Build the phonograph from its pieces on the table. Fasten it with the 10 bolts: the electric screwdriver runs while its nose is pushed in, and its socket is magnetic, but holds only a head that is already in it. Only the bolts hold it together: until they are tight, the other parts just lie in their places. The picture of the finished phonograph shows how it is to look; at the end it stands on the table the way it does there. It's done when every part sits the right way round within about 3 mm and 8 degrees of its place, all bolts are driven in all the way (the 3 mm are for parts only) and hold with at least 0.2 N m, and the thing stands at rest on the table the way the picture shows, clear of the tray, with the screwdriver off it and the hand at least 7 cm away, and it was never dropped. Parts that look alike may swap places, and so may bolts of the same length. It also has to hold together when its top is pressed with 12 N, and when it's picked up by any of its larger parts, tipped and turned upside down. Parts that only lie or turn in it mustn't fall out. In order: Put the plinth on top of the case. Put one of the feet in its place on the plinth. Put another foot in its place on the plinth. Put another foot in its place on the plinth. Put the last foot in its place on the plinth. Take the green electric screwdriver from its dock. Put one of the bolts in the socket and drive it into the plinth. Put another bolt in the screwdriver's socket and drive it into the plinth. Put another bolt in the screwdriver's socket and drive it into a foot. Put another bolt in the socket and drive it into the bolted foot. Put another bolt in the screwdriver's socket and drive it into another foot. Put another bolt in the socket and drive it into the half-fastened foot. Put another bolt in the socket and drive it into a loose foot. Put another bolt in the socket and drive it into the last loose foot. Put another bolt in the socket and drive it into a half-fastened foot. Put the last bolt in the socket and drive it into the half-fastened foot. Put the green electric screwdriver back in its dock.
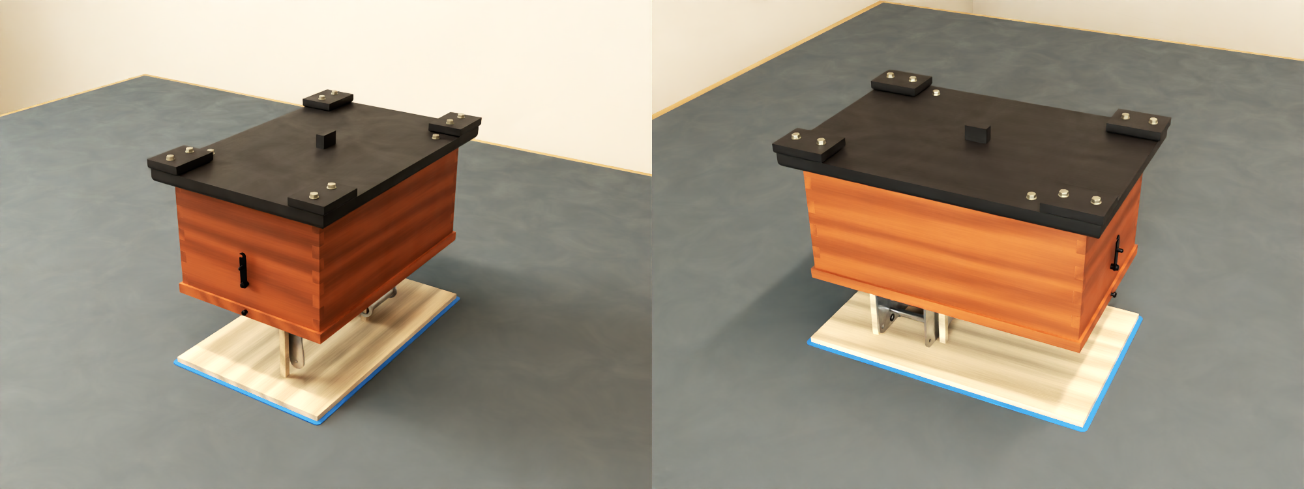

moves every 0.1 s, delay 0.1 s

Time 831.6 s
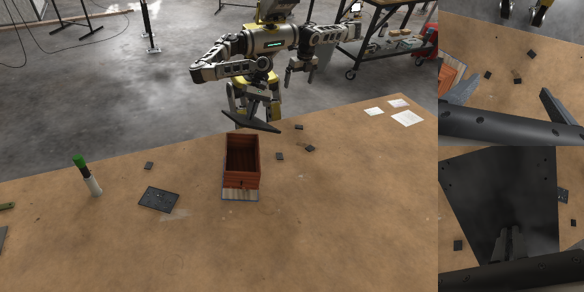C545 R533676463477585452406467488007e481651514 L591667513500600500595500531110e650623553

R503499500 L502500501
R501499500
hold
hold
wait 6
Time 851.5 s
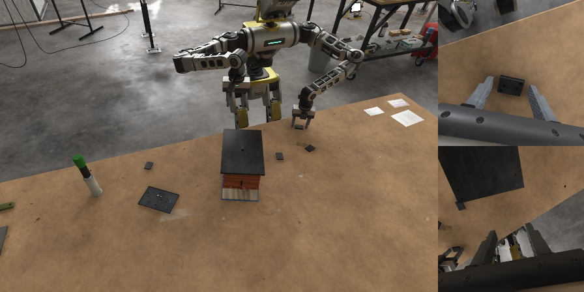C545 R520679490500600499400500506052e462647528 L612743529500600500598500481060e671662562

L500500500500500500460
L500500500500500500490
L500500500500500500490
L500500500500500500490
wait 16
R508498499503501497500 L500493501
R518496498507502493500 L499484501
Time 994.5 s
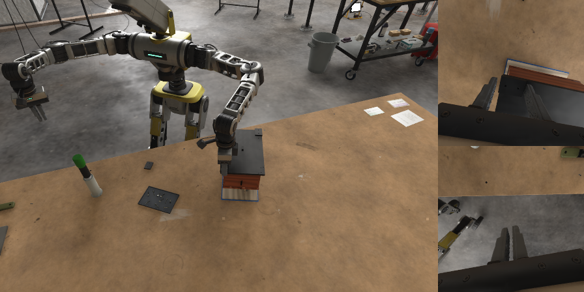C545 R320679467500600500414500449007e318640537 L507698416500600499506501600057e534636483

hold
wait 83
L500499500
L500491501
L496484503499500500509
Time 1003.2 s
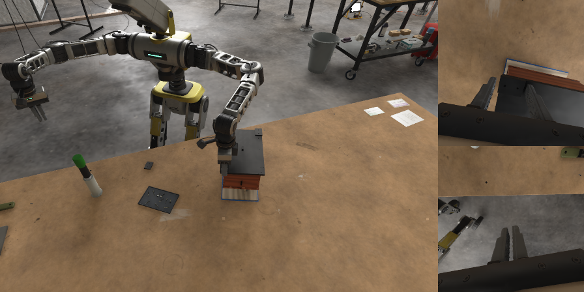C545 R320679467500600500414500449007e318640537 L507697416500600500506500600054e534636483

L482490510
L468501515500501500500
L461511518
L458516519501501500500
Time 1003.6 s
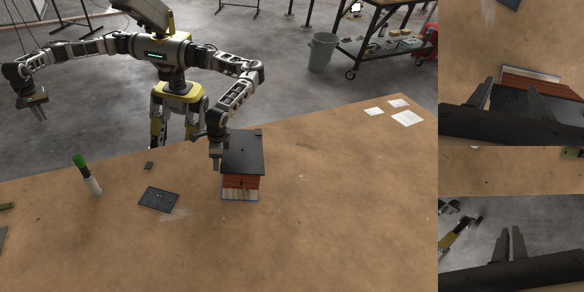C545 R320679467500600500414500449007e318640537 L497695421500600499507501600063e535635484

L456517521501502500500e490498492
L455516522500502500500
L456516521500502500500
L458517520
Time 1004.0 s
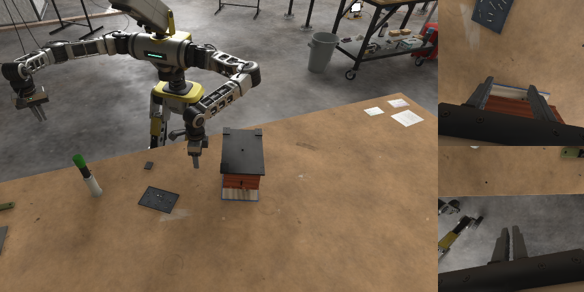C545 R320679467500600500414500449007e318640537 L478702431501600499510501600063e530635480

L458517519500502501500
L458516519500502501500e477499486
L457516519501502500500
L456516520501502500500
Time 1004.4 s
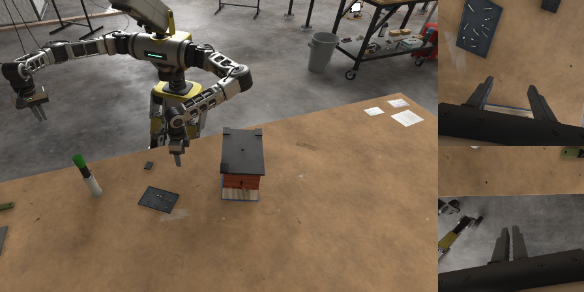C545 R320679467500600500414500449007e318640537 L459710439501600499512501599063e522635474

L456517520500502501500
L457517521500502501500
L458516521500502500500
L458515520500502500500e462504490
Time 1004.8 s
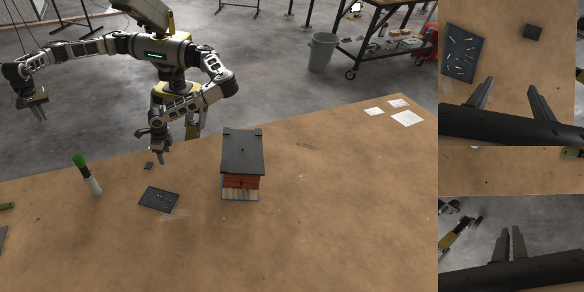C545 R320679467500600500414500449007e318640537 L440717449500600500515500599063e507638468

L457516520
L460519520500501501500
L469524516
L479527510
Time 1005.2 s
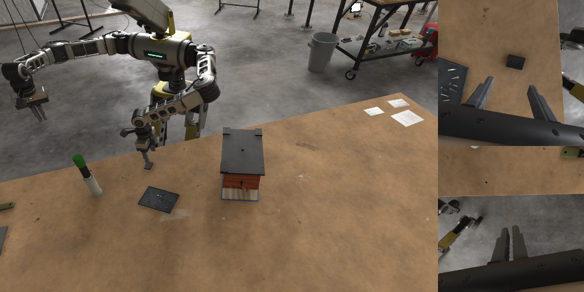C545 R320679467500600500414500449007e318640537 L422725457500600500517500598063e490641465

L489524504
L496518500
L500509499
L500503500
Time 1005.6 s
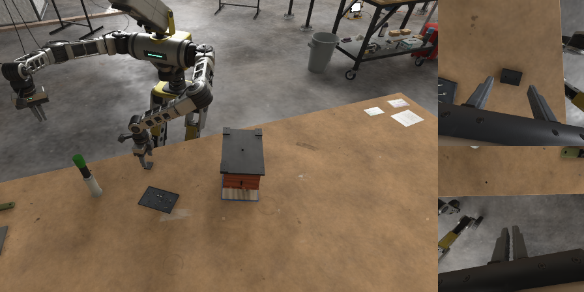C545 R320679467500600500414500449007e318640537 L418734459500600500517500598063e483647464

L500500500
hold
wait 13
L500501500
L500507500
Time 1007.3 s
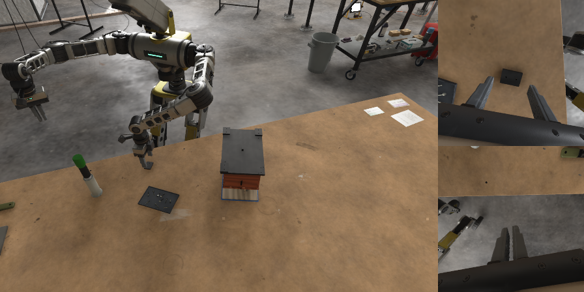C545 R320679467500600500414500449007e318640537 L418735459500600500517500598063e483648464

L500513500
L500515500
L500514500
L500512500
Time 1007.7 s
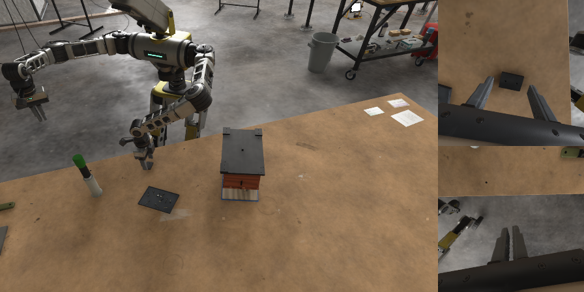C545 R320679467500600500414500449007e318640537 L418740459500600500517500598063e482651465

L500510500
L500506500
hold
hold
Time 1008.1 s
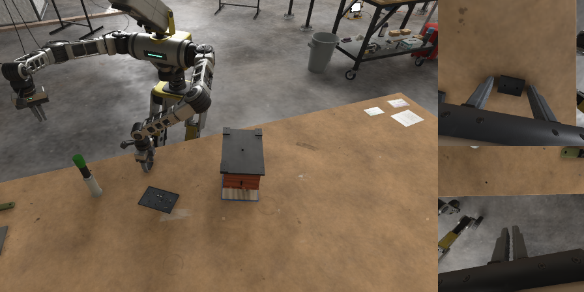C545 R320679467500600500414500449007e318640537 L418743459500600500517500598063e481653465

L500500500500500500460
L500500500500500500460
L500500500500500500460
L500500500500500500490
L500500500500500500490
L500500500500500500490
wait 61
L500494500
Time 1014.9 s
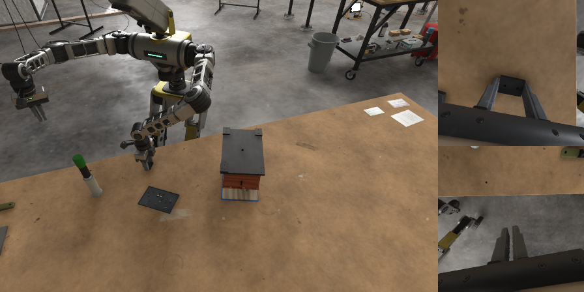C545 R320679467500600500414500449007e318640537 L418743459500600500517500598042e481653465

L500484500
L507476497
L519473494e521479499
L530472490
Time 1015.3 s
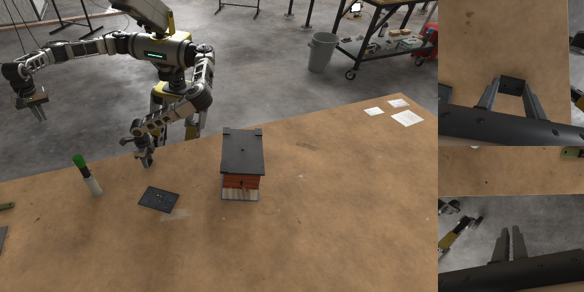C545 R320679467500600500414500449007e318640537 L419737458500600500517500598042e484650464

L536474487
L538475486501499500500
L540473485
L541472485500499499500
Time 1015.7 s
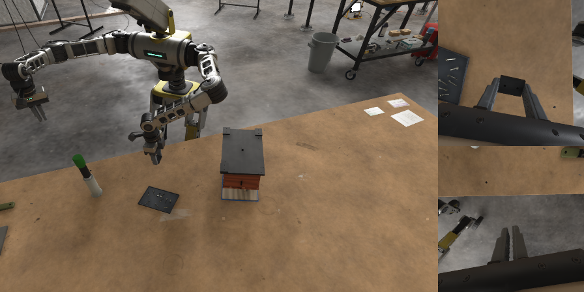C545 R320679467500600500414500449007e318640537 L434725453499600500517500599042e499641466

L541471486500498499500
L540472486
L540473486
L540474486500499500500
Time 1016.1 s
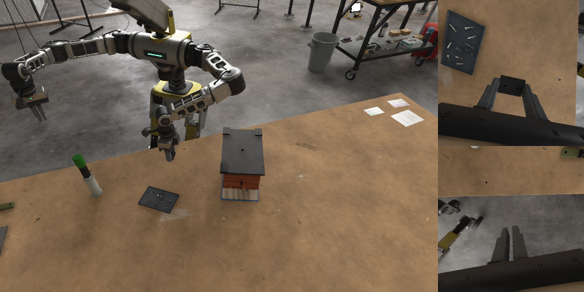C545 R320679467500600500414500449007e318640537 L452713446500600500515500599042e516636472

L540474486500498500500
L539474486500498499500e523493518
L539473486
L539473486500498499500
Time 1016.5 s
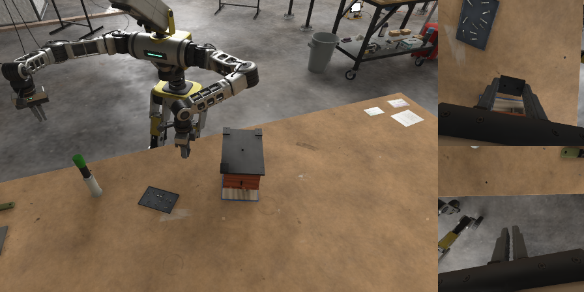C545 R320679467500600500414500449007e318640537 L469701440499600500513500599042e529634480

L539473486
L540474485500499500500
L541475484500499500500
L542478485500498499500
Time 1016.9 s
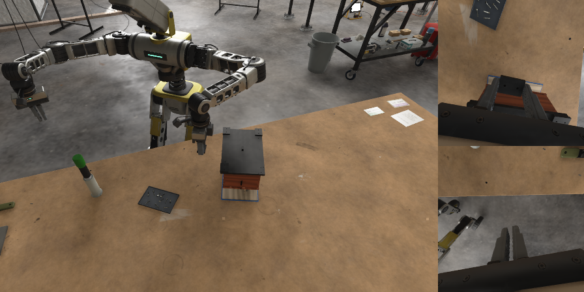C545 R320679467500600500414500449007e318641537 L487689434499600500511500599042e537633486

L543481485500498499500
L545486484e505498506
L546491483500499500500
L548498484
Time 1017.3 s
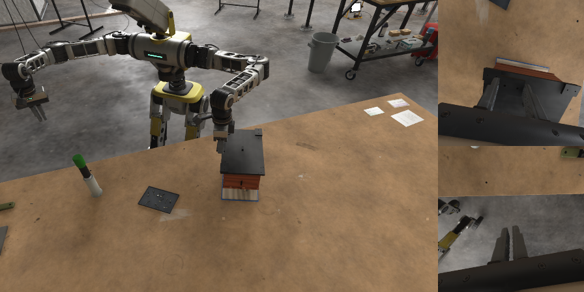C545 R320679467500600500414500449007e318641537 L506681427500600500509500600042e540633490

L548505484500498499500
L547509483
L546512483
L541517485
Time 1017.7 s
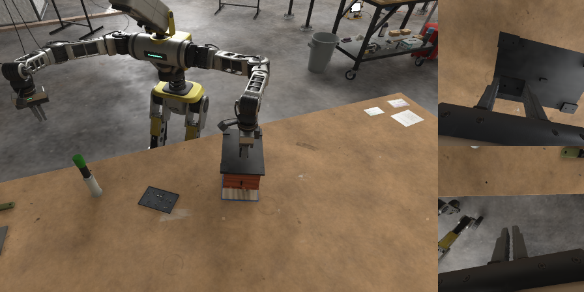C545 R320679467500600500414500449007e318641537 L527682419499600501507499600042e540634490

L533524488
L520525492499499499500
L508522496
L501515499500500500500
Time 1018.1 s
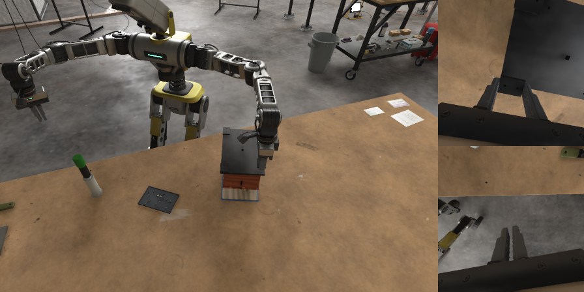C545 R320679467500600500414500449007e318641537 L541691414500600501506499600042e538637486

hold
hold
hold
hold
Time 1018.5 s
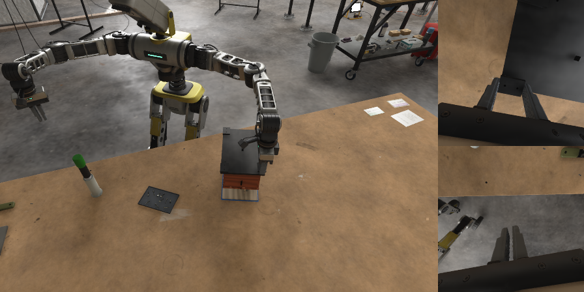C545 R320679467500600500414500449007e318641537 L541695414500600501506499600042e538639486

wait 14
L500502500
L500505499
L500507499
L499505500
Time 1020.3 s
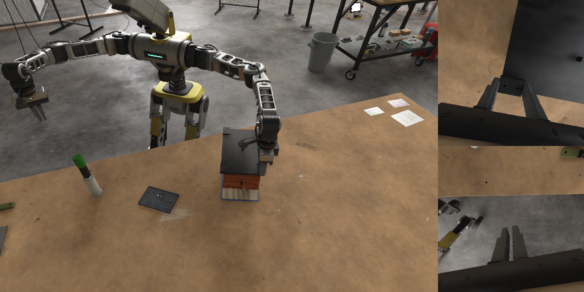C545 R320679467500600500414500449007e318641537 L541696414500600501506499600042e537639486

L499503500
L500503500
L500503500
hold
hold
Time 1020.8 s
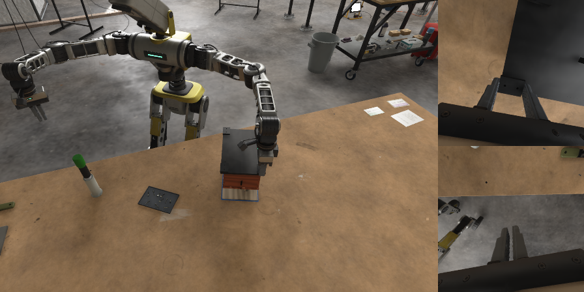C545 R320679467500600500414500449007e318641537 L541697414500600500506500600042e537640486

hold
hold
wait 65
L500501500500500500514
L500501500500500500512e499496500
